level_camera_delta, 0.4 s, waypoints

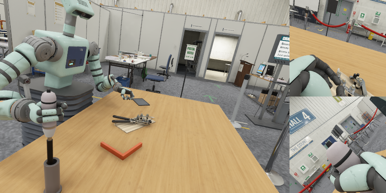R -166 190 396, 95 -7 31, 31 -3 -95, 0, tips 29 54 86, 17 30 63, 5 29 62. L -54 343 962, 27 50 -82, -95 0 -31, 0, tips 15 -31 91, 15 -47 92, 5 -36 62. Base. Camera 449, 4 30 95, 99 -14 0

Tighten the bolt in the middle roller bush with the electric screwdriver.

R500473498502500501500t498510493i500507481m500510480 L500500500500500500501t500500499i500500501m500500500 B500500500
